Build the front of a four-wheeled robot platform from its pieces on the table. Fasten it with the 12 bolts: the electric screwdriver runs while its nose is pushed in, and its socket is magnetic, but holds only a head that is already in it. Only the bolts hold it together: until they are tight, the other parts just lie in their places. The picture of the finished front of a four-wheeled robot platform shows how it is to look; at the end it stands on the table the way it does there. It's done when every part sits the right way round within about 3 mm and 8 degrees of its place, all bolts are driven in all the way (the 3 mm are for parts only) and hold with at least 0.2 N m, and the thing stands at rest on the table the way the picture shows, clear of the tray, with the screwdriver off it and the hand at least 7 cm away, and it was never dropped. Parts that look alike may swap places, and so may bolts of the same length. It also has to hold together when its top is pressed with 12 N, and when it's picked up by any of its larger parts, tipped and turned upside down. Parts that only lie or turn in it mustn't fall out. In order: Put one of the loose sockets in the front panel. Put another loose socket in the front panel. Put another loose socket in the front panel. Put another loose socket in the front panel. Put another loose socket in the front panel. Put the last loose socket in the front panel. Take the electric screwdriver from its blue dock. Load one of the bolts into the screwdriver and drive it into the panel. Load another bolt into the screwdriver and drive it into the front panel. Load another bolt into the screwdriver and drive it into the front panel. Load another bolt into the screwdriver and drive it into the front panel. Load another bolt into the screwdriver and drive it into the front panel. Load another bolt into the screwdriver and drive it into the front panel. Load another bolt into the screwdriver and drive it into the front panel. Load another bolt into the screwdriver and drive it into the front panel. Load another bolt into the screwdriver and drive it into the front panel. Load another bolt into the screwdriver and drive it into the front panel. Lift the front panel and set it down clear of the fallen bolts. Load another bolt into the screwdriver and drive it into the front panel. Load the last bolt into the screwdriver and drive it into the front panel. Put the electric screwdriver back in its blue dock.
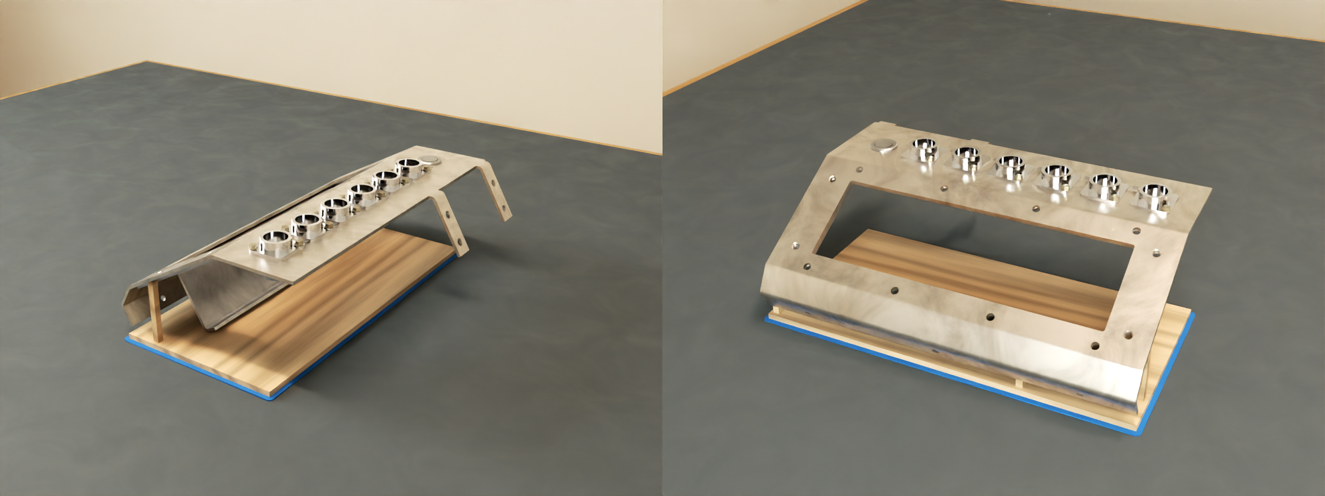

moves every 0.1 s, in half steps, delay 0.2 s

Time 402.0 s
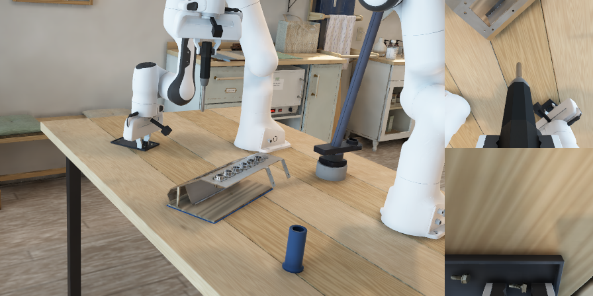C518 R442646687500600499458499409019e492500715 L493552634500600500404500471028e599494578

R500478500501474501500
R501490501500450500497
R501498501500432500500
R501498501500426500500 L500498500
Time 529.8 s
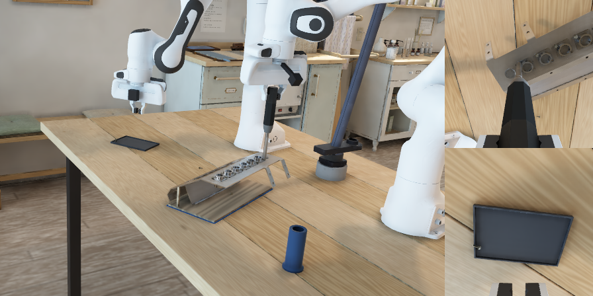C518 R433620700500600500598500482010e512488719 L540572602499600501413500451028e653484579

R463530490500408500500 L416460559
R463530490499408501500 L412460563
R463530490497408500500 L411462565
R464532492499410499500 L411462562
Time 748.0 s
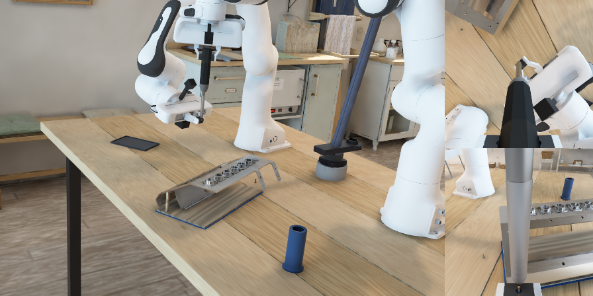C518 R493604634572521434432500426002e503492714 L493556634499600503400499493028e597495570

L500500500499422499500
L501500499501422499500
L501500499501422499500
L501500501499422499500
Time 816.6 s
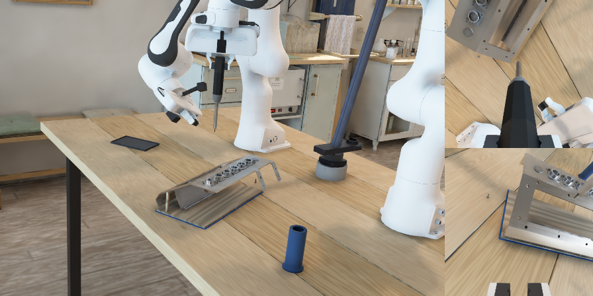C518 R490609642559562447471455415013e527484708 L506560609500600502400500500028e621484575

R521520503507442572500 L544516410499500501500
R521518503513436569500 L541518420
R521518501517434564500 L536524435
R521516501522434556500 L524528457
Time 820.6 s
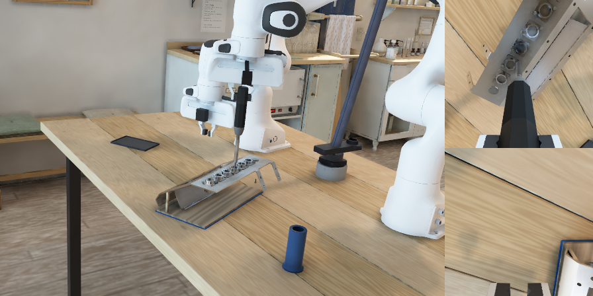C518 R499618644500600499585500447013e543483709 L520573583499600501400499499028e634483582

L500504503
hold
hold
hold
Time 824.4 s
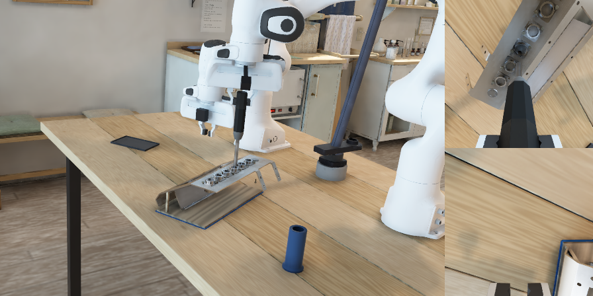C518 R499618644500600499585500447013e543483709 L519576583500600501400500499028e632483580

hold
hold
L501516499
hold
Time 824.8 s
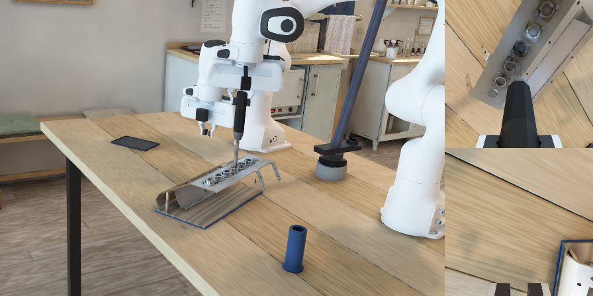C518 R499618644500600499585500447013e543483709 L519576583500600501400500499028e632483580

hold
hold
hold
hold
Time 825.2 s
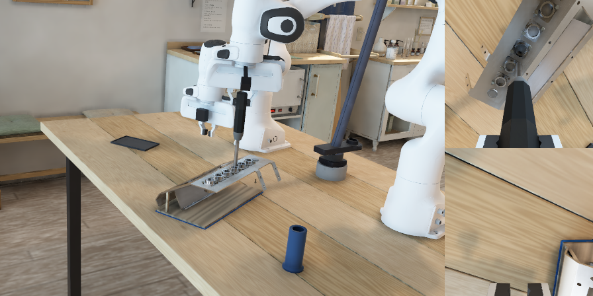C518 R499618644500600499585500447013e543483709 L519577583500600501400500499028e632483580

hold
hold
L503514500
L503516500
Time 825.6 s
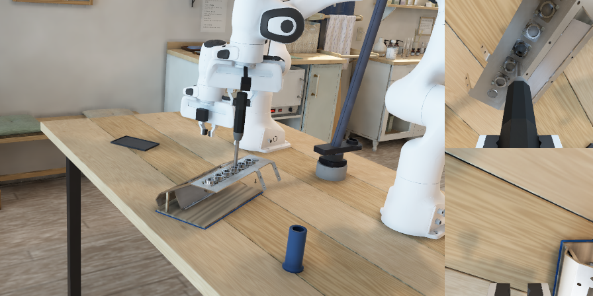C518 R499618644500600499585500447013e543483709 L519577583500600501400500499028e632483580

hold
hold
hold
hold
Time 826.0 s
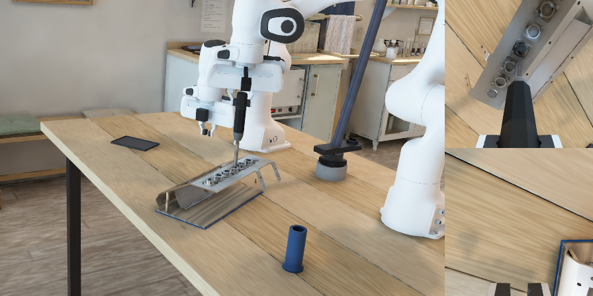C518 R499618644500600499585500447013e543483709 L519577583500600501400500498028e632483580

hold
hold
hold
hold
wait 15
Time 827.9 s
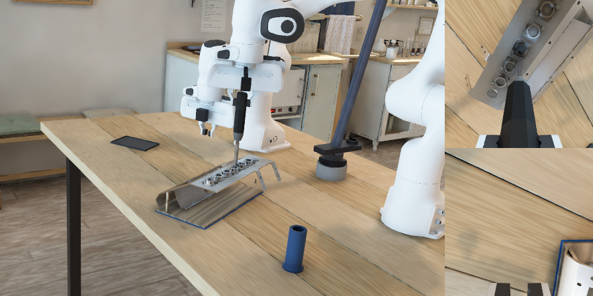C518 R499618644500600499585500447013e543483709 L519577583500600501400500499028e632483580

hold
hold
hold
hold
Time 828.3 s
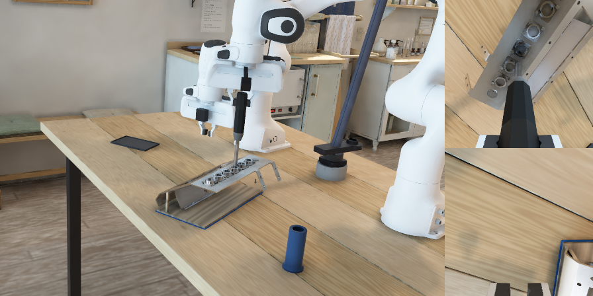C518 R499618644500600499585500447013e543483709 L519577583500600501400500499028e632483580

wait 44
L501518499
hold
hold
L503520500
hold
L503518500
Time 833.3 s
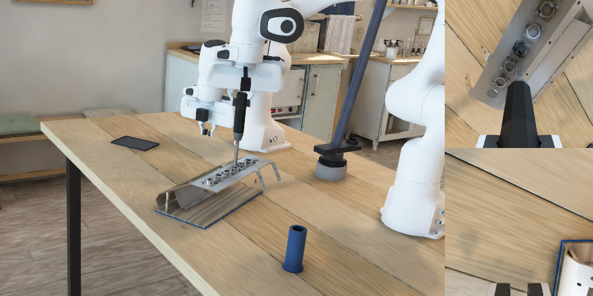C518 R499618644500600499585500447013e543483709 L519577583500600501400500499028e631483580

hold
hold
hold
hold
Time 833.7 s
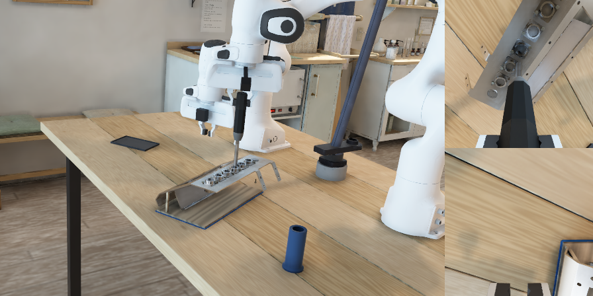C518 R499618644500600499585500447013e543483709 L519577583500600501400500499028e632483580

Le494498483
hold
hold
hold
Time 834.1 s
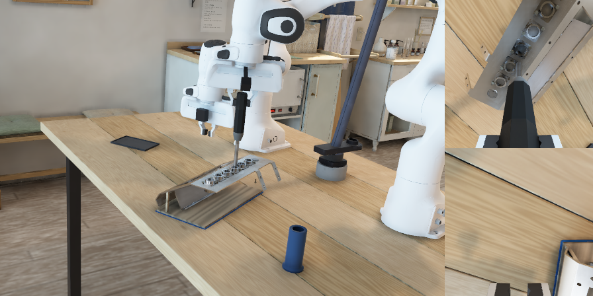C518 R499618644500600499585500447013e543483709 L519577583500600501400500499028e632483579

hold
hold
L503520500
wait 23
R504500498 L503514500
R517504491499500501500 L503504500
R536506482497500503500 L501486499
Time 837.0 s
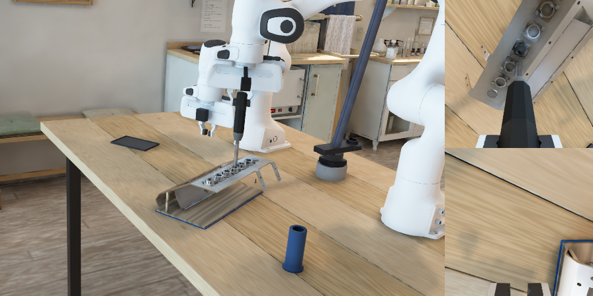C518 R499618644500600499585500447013e543483709 L519577583500600501400500499028e631483578

R562512471494500503500 L501464496
R585514461493500505500 L502450480
R600516459493500505500 L505448447
R606514459493500505500 L509458419
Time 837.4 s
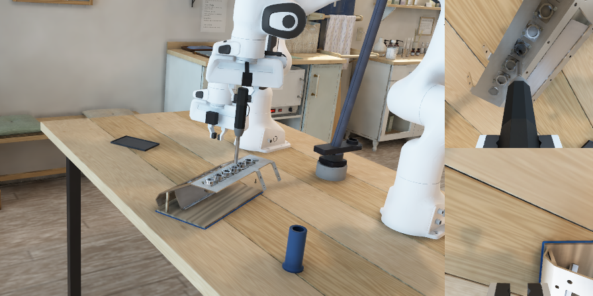C518 R509619639498600497584500446013e544483708 L520572582499600501400499500028e633483579

R606512462492500503500 L512466410503500500500
R591514467492498503500 L510470425
R560520476 L505482453
R535524483 L502492480
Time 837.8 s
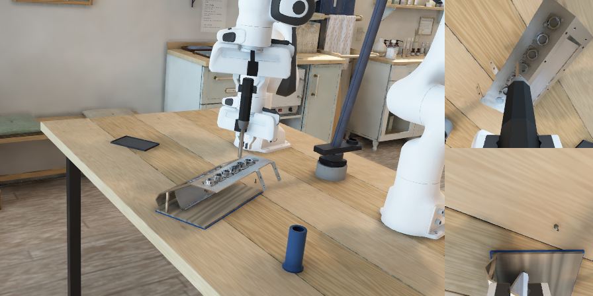C518 R533622630494599491584501446013e546484703 L522563564499600503400499500028e638483580

R525526488497500497500 L501496490
R522526491496500499500 L500494489
R517532491 L500494489
R508548491
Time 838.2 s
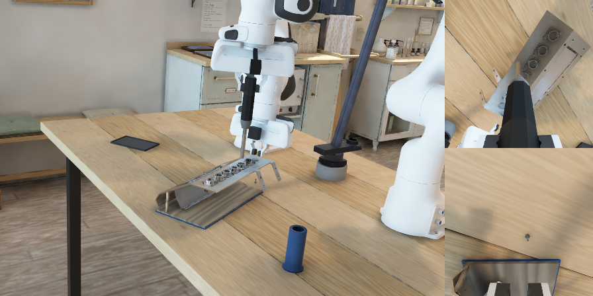C518 R539626627493599490584500446013e538485698 L522562561499600502400499500028e638483580

R501558496
R499552499
R499536499
R499518499
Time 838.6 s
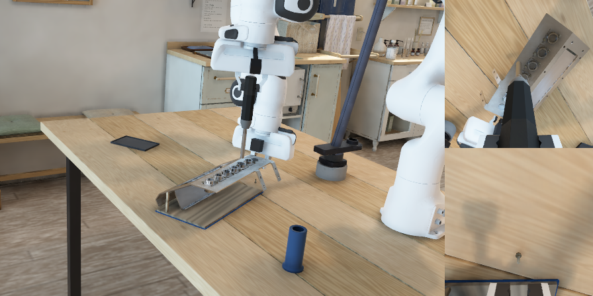C518 R541636626494599489584500446013e525491686 L522562560499600502400499500028e638483579

hold
hold
hold
hold
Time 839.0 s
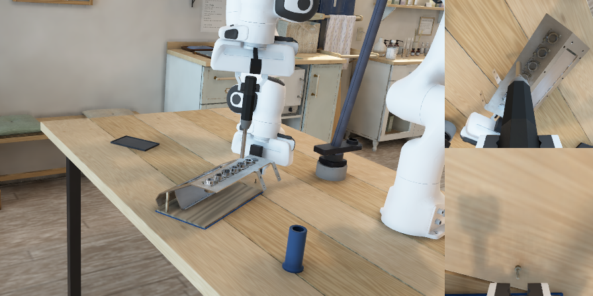C518 R541640626494599489584499446013e522495681 L522562560499600502400499500028e638483579

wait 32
R499502499
R499506499
R500514497
R498518496
R497518494
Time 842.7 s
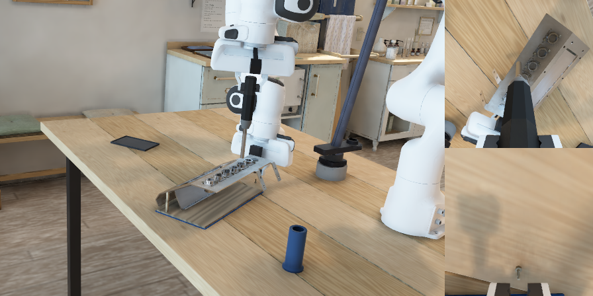C518 R540640626494599489584499446013e522495680 L522562560499600502400499500028e638483579

R497516497
R497512500
R497508500
R497504500
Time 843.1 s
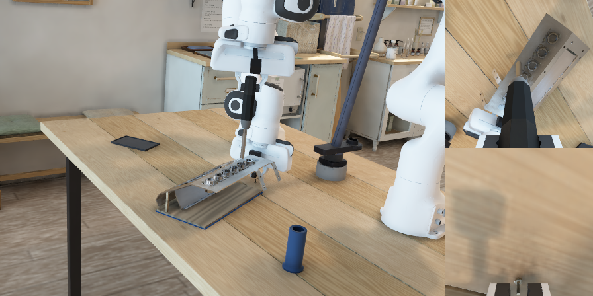C518 R540644625494599489584499446013e520498676 L522562560499600502400499500028e638483579

R499504501
hold
hold
hold
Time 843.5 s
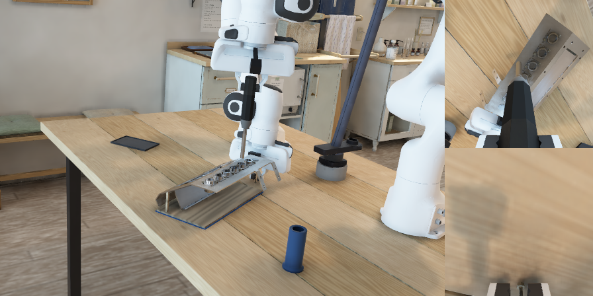C518 R539645625494599489584499446013e519499675 L522562560499600502400499500028e638483579

hold
hold
R500500500500500500497
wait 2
R500500500500500500497
hold
R500500500500500500497
